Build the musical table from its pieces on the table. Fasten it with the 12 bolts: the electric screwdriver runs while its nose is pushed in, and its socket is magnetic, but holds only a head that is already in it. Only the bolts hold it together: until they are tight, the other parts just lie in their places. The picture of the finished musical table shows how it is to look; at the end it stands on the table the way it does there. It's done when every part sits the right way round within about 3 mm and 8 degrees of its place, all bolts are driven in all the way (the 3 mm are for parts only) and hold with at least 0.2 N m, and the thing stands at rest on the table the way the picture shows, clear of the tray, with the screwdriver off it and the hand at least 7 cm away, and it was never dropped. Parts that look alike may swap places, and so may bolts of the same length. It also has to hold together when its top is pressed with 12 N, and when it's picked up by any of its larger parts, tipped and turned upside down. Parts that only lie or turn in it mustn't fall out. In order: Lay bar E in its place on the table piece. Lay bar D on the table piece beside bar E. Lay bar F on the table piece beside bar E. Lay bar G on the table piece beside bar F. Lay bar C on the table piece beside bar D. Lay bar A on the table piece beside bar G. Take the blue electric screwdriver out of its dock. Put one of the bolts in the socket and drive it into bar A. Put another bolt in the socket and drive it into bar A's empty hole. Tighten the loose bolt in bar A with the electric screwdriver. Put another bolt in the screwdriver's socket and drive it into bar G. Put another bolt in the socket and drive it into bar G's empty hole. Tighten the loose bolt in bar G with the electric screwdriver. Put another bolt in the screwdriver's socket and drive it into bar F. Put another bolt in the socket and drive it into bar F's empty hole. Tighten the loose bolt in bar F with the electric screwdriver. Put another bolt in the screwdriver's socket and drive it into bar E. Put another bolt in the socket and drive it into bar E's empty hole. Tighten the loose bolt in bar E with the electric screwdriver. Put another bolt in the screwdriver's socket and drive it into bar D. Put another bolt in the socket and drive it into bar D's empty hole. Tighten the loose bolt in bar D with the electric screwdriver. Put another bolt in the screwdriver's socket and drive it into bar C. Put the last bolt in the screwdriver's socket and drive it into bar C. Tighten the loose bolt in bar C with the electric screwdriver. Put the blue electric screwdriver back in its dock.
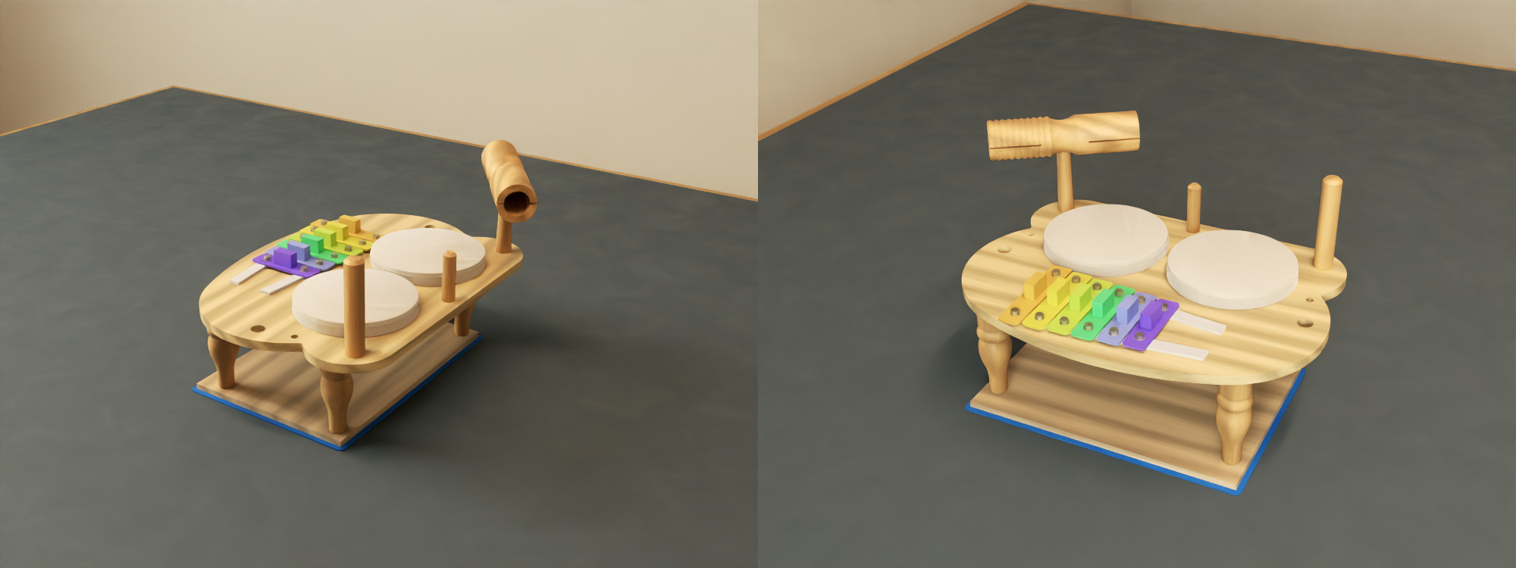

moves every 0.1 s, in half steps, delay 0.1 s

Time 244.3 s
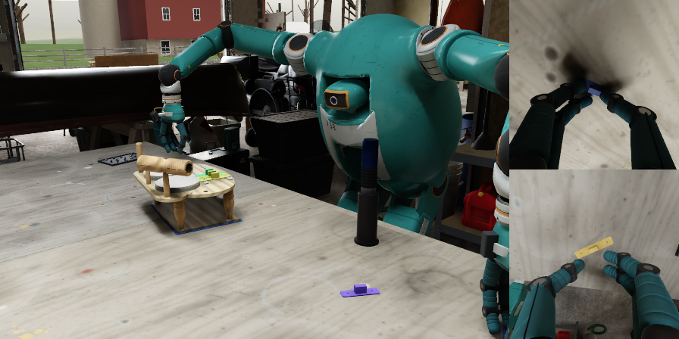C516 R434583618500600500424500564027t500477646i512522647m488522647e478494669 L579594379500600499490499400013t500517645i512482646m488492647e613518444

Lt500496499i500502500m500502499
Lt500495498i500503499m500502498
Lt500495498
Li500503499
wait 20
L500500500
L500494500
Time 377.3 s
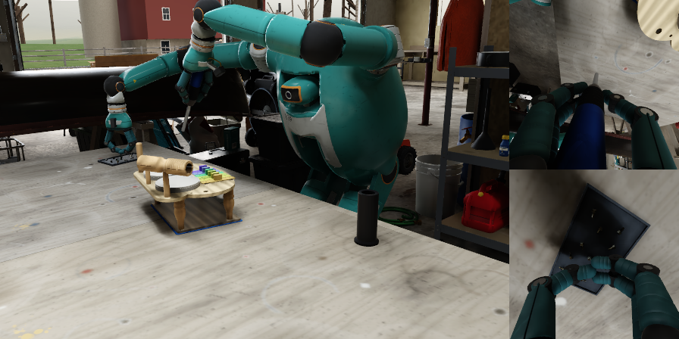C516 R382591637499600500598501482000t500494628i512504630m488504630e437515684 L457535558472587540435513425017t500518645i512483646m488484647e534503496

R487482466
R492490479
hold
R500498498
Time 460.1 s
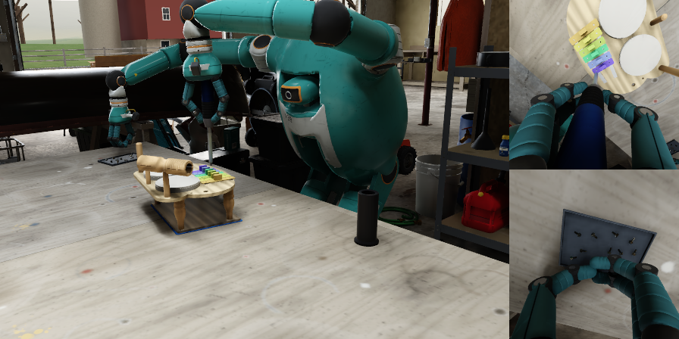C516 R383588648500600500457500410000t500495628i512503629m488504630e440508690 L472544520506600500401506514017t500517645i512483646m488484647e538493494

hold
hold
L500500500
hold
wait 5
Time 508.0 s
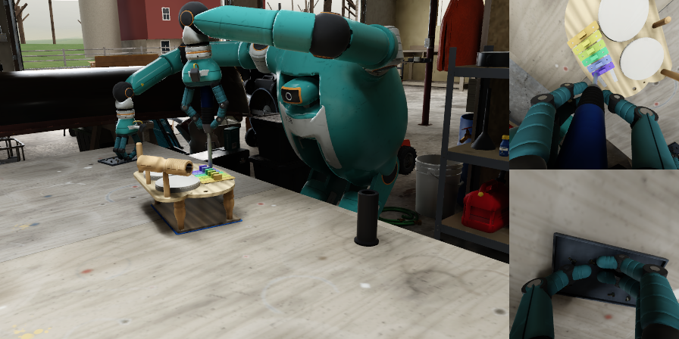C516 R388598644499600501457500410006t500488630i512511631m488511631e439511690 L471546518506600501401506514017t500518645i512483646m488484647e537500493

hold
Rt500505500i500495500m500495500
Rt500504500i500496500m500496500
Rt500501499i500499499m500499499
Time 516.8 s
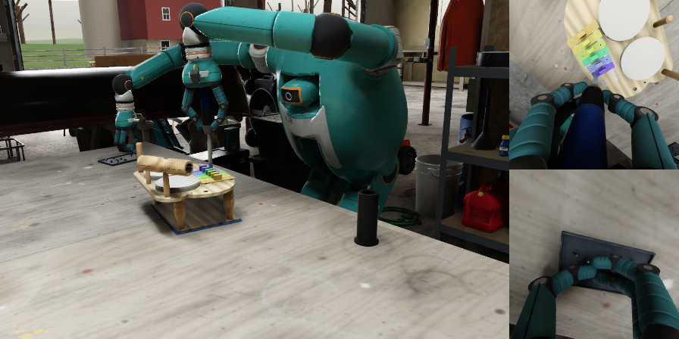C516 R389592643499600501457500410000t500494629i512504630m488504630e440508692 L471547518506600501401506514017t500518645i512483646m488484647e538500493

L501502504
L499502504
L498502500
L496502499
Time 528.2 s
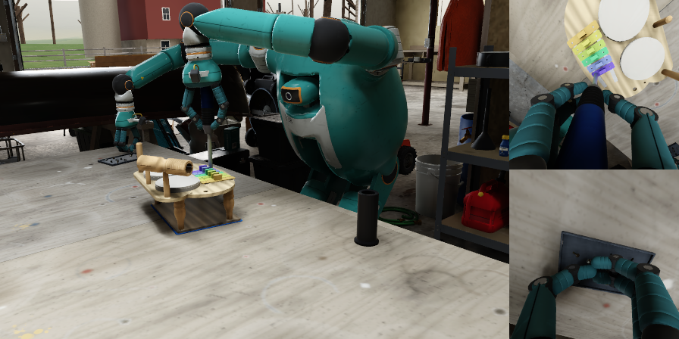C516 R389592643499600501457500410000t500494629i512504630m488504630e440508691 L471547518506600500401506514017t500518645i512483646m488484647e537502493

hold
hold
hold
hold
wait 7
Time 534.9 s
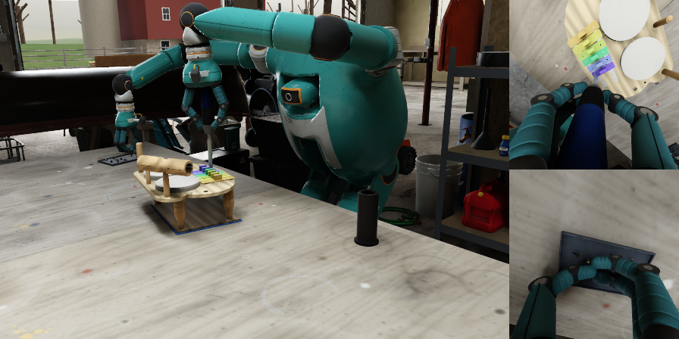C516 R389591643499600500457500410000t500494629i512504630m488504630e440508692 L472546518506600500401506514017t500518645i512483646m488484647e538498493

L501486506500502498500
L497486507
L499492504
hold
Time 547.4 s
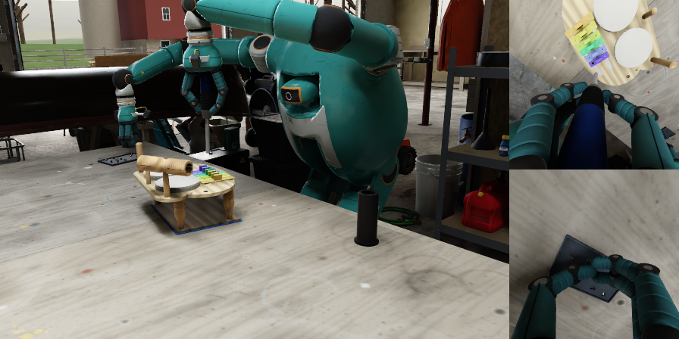C516 R395586636508599491507490401000t500494629i512504630m488504630e441506693 L469538525500600509401498515017t500518645i512483646m488484647e538496494

R531486461475416495500e500498498 L485492548510500510500
R531488463473416497500 L485494548510500510500
R531490463471416500500 L485492548513500512500
R533494463468418502500 L487496547512498510500
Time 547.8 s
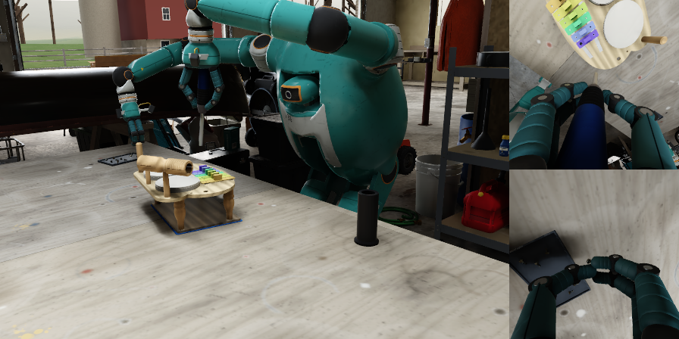C516 R401584629518596480557474422000t500494629i512504630m488504630e441507692 L466537535493598516402490515017t500518645i512483646m488484647e536497495

R531486459464418505500 L487494545512500510500
R529484462463418507500 L487496545513500512500
R529486464462422512500 L485496548513500512500
R532486465460424514500 L485494548510500510500
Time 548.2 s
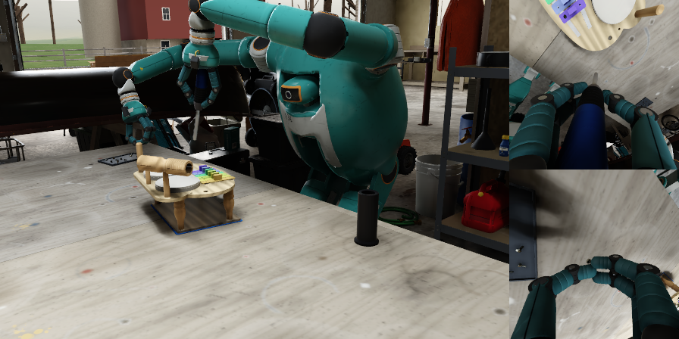C516 R409580619529590467593465486000t500494629i512504630m488504630e440510692 L463536547484595526403480513017t500518645i512483646m488484647e535500495

R531488463458424514500 L485496548510500510500
R531488461454424517500 L487498545512500510500
R533488461453428520500e498514498 L486498542512500510500
R535488462451430520500 L485498538510500508500e491506504
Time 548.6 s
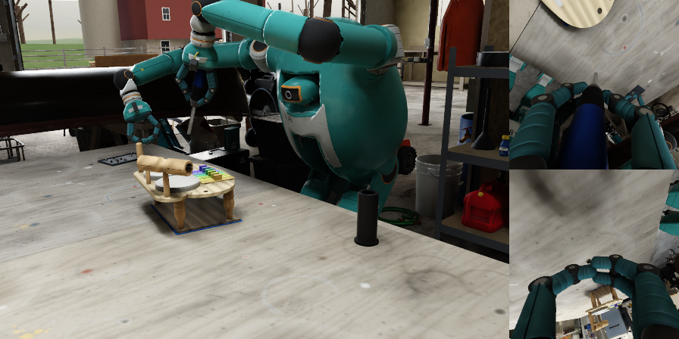C516 R416578611538583458589480541000t500494629i512504630m488504630e440513692 L460535555478592533404473511017t500518645i512483646m488484647e533503497

R533486463447432523500 L487504527505500507500
R531484461446434527500 L489504518
R533490461447436529500 L496512509
R531488459443438530500 L496508503
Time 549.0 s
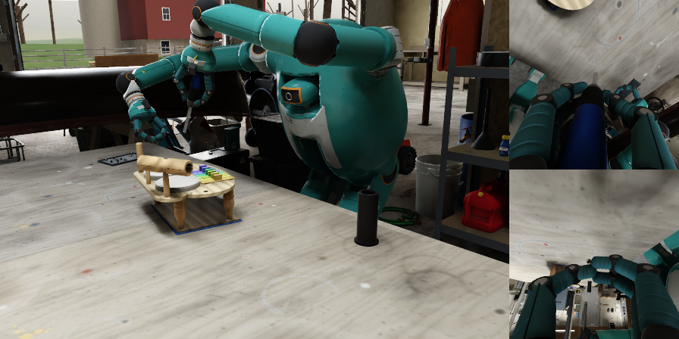C516 R423574602546573449557519580000t500494629i512504630m488504630e440519691 L457537560475590535405470510017t500518645i512483646m488484647e531503498

R533486461441440530500 L498504500
R535486460439444532500 L500502500
R535488460438448535500 L500500500
R533492463438450537500
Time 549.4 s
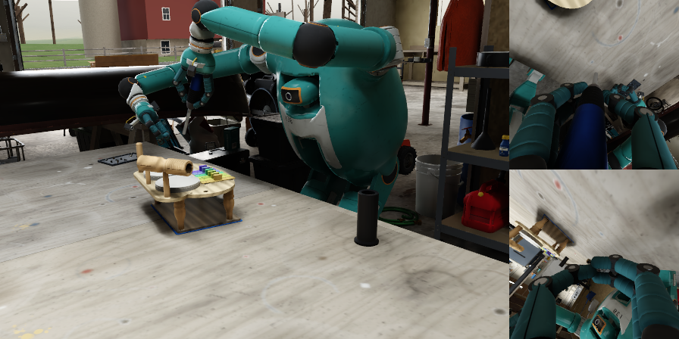C516 R431571593554560441511565575000t500494629i512504630m488504630e441528689 L457538560475590535405470510017t500518645i512483646m488484647e531504498

R531492461436452539500
R531490461434456539500
R533488461432458540500
R533488461433462542500
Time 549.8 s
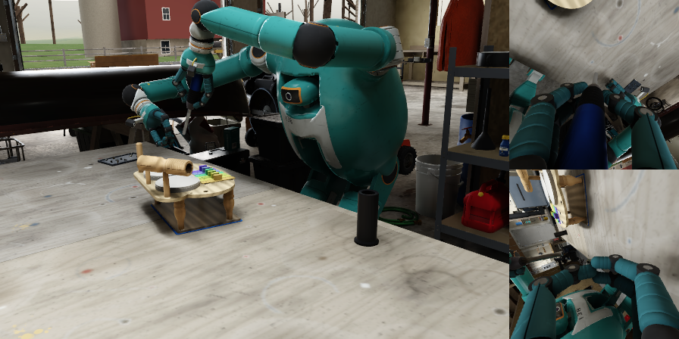C516 R438569584560546434467589533000t500495629i512504630m488504630e443539686 L457538560475590535405470510017t500518645i512483646m488484647e531504498

R533488461431466542500
R531490461434470539500
R528496466449478532500
R526500468464486523500e508526480
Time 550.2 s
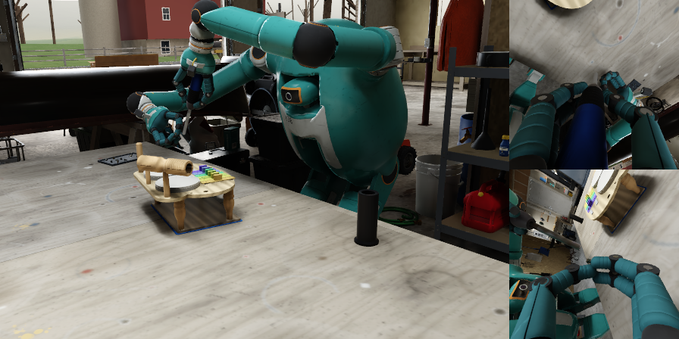C516 R445566576564533430440578482000t500495629i512504630m488504630e446551681 L457538560475590535405470510017t500518645i512483646m488484647e531504498

R525504473480492512500
R520508478
R515508485
R509504492
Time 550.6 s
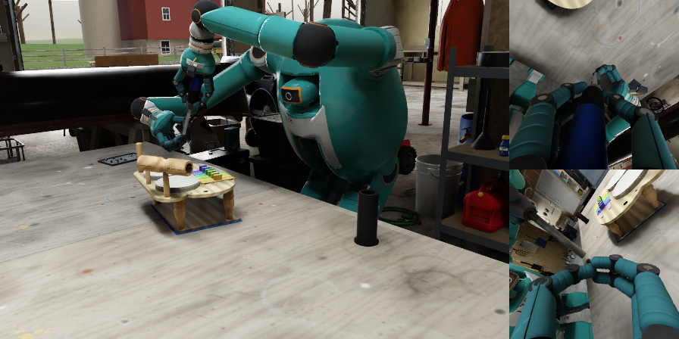C516 R449568571564530430437573473000t500495629i512504630m488504630e447554678 L457538560475590535405470510017t500518645i512483646m488484647e531504498

R504500497
hold
hold
R500500500
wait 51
Li500525487
hold
hold
hold
hold
hold
hold
hold
L500500500502496498500
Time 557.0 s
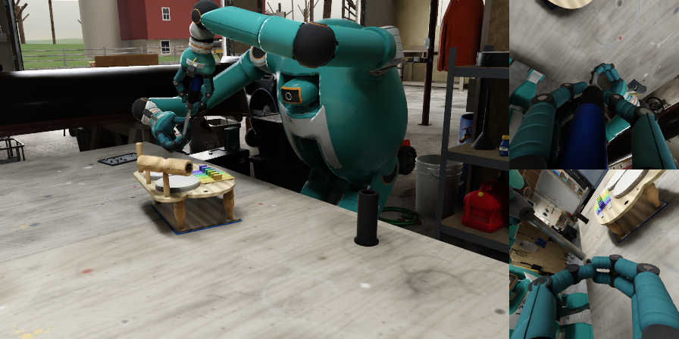C516 R449568571564530430437573474000t500495629i512504630m488504630e447554678 L457538560475590535405470510017t500518645i512483646m488484647e531504498

L498502502507482493500
L498504502510472490500
L498504502512468487500
L498504500512466487500
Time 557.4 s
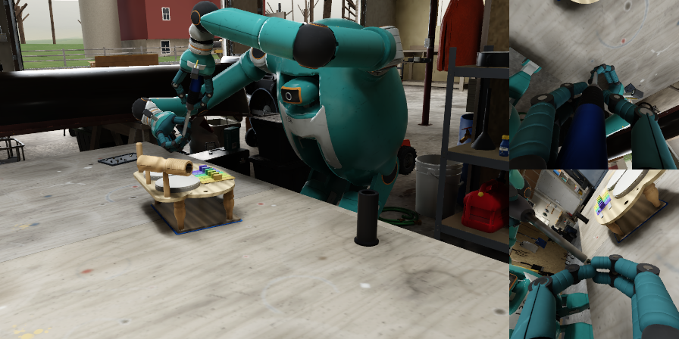C516 R449568571564530430437573474000t500495629i512504630m488504630e447554678 L457539561475590537403478488017t500518645i512483646m488484647e531504498

L498504500512466487500
Rm500498499 L500504500512468487500
L502504498512468487500
L502504498512468487500
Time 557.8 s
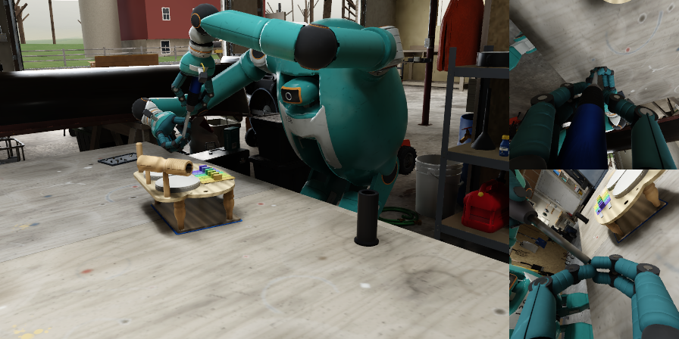C516 R449568571564530430437573474000t500495628i512505630m488504630e447554678 L457540561474589538407488465017t500518645i512483646m488484647e532505497

Ri500498499 L502504498512468487500
L502504498510470488500
L502504498507484493500
L502502500502496498500
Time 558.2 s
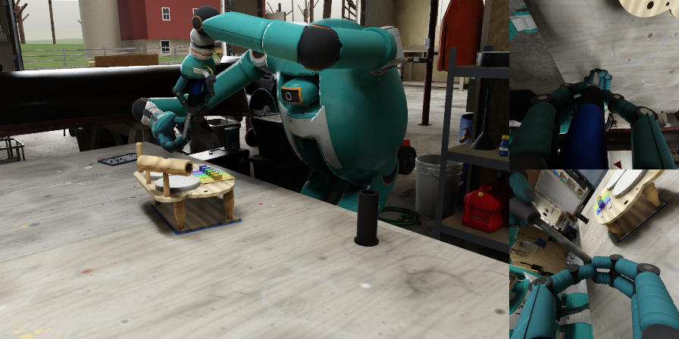C516 R449568571564530430437573474000t500495629i512505630m488504630e447554678 L457541560473588539415498447017t500518645i512483646m488484647e533506496

L502500502
L503498504
L499498504
L497498505
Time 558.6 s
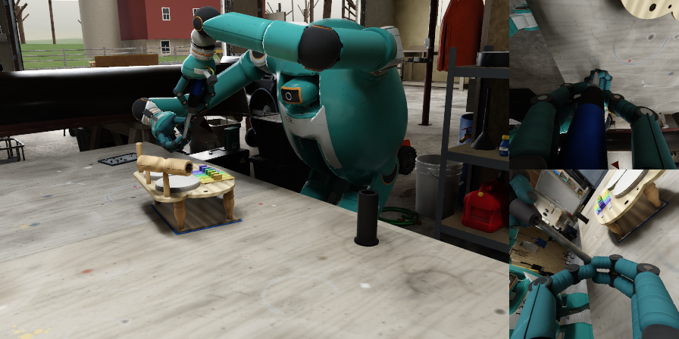C516 R450568571564530430437573474000t500495628i512505630m488504630e447554678 L457541560473588539415498447017t500518645i512483646m488484647e533505496

L494500501
L496500499
L499500496
L501502496
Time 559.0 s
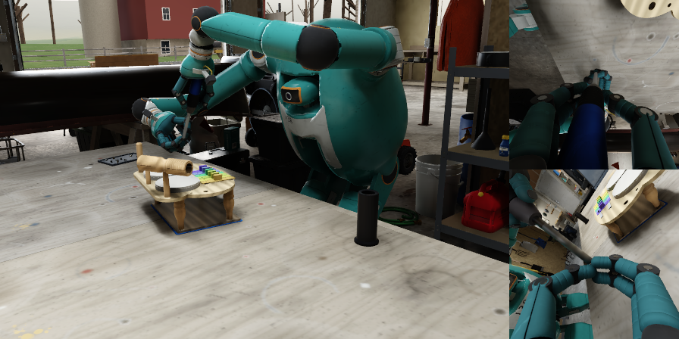C516 R449568571564530429437573474000t500495628i512505630m488504630e447554678 L456541560474588539415498447017t500517645i512483646m488484647e532505497

L504504497
L506502499
L505500503
L503500505
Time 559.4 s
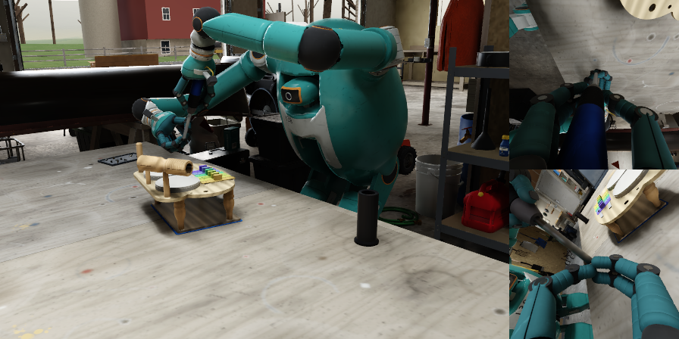C516 R450568570564530430437573474000t500495629i512505630m488504630e447554678 L457541560473588539415498447017t500518645i512483646m488484647e533506496

L499498506
L495498505
L494498501
L496500499500504502500
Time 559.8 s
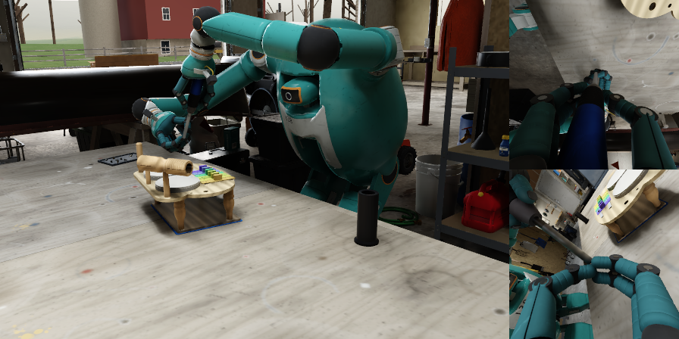C516 R449568571564530429437573474000t500495628i512505630m488504630e447554678 L457541560473588539415498447017t500517645i512483646m488484647e532505497

L500500498495516507500
L502500500490528512500
L500500502488534513500
L501500504488534513500
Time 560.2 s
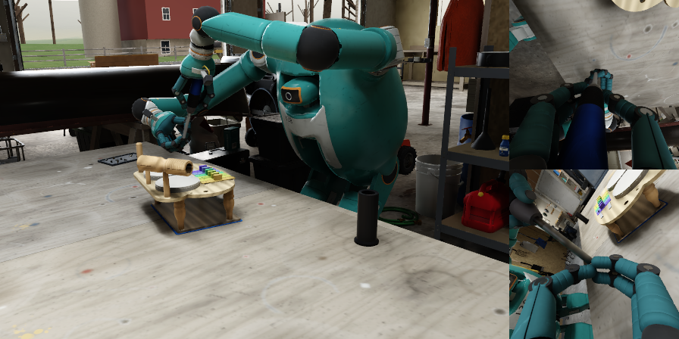C516 R449568571564530430437573474000t500495628i512505630m488504630e447554678 L457541560474589538407487466017t500518645i512483646m488484647e532506497

L501500504488534513500
L500500502488534513500
L500498502488532513500
L500500502488532513500
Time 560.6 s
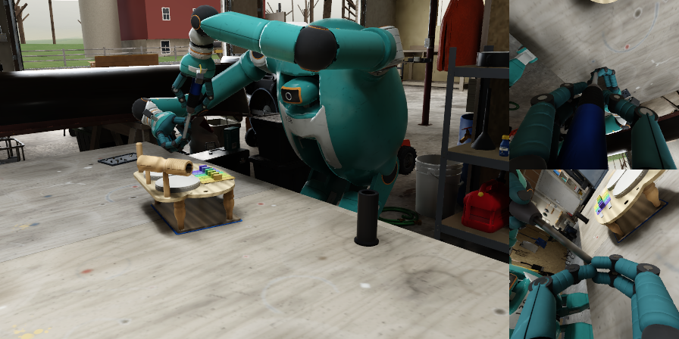C516 R449568571564530430437573474000t500495628i512505630m488504630e447554678 L457540561475590536403476492017t500518645i512483646m488484647e531506498

L500500502488534513500
L500500502488534513500
L500498502488532513500
L500498502488532513500
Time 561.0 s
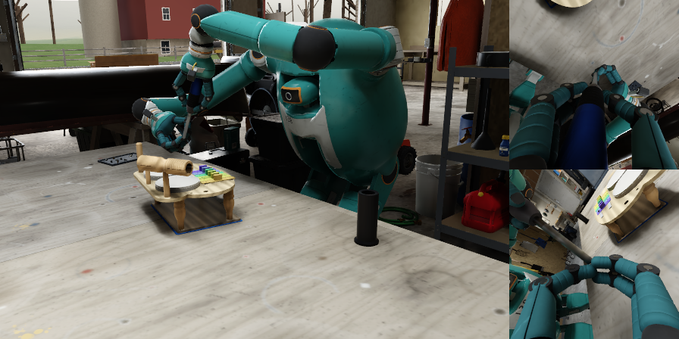C516 R449568571564530430437573474000t500495628i512505630m488504630e447554678 L457540561475591534407467519017t500517645i512483646m488484647e531506498

L500500502488534513500
L500500502488534513500
L500500502489534514500
L500500502489532514500
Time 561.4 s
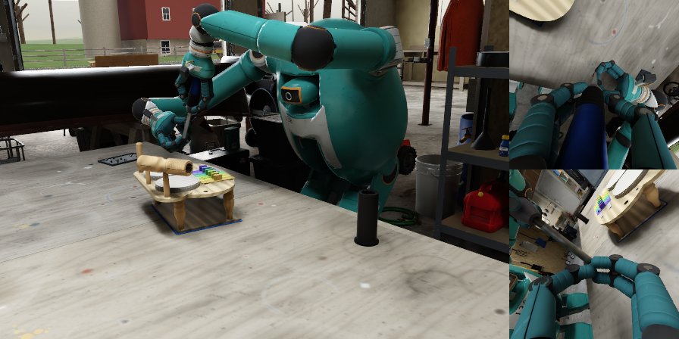C516 R449568571564530430437573474000t500495628i512505630m488504630e447554678 L457540561474591533418462542017t500517645i512483646m488484647e530506499

L500500502488532513500
L500498502490528510500
L500498502495516505500
hold
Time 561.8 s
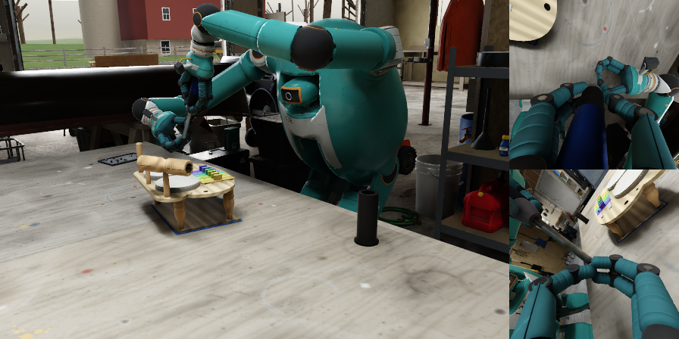C516 R449568571564530430437573474000t500495628i512505630m488504630e447554678 L457540561474591531430460559017t500517645i512483646m488484647e530505499

hold
hold
Le496524503
hold
hold
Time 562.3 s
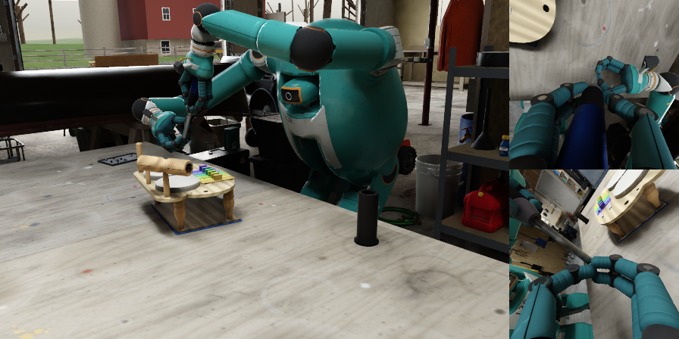C516 R449568571564530430437573474000t500495628i512504630m488504630e447554678 L457540561474591531430460559017t500517645i512483646m488484647e529508499

hold
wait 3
L500498500
L500496500
L502492498
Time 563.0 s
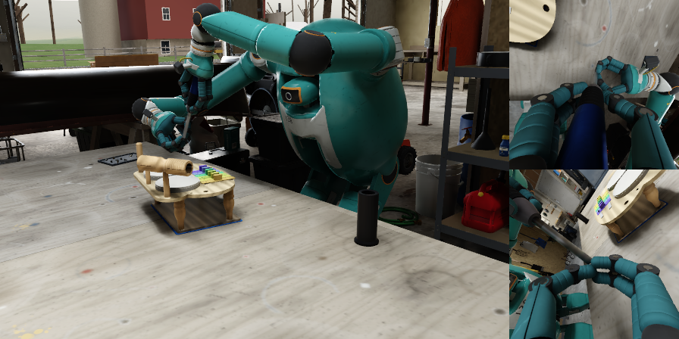C516 R449568571564530430437573474000t500495628i512504630m488504630e447554678 L457540561474591531430460559017t500517645i512483646m488484647e529508499

L504488497500502502500
L505486495
L505486495502500502500
L505488495
